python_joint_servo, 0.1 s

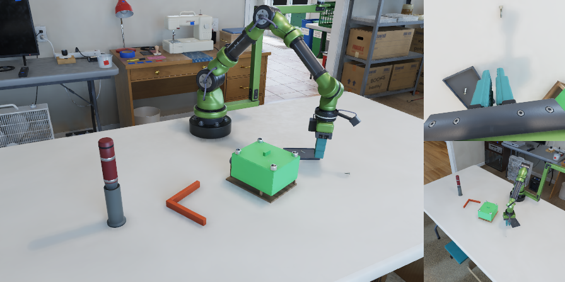R joints -38 37 -15 95 -4 59 132, 407 203 50, -1 -1 -100, 77 -64 0, 12. Camera 1163 -548 581, -81 39 -44, 43 90 1
arm.servo_j([-0.659, 0.647, -0.265, 1.654, -0.076, 1.028, 2.300])
arm.gripper.move(0.012)

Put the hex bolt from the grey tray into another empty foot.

arm.servo_j([-0.735, 0.609, -0.309, 1.695, -0.105, 1.104, 2.420])
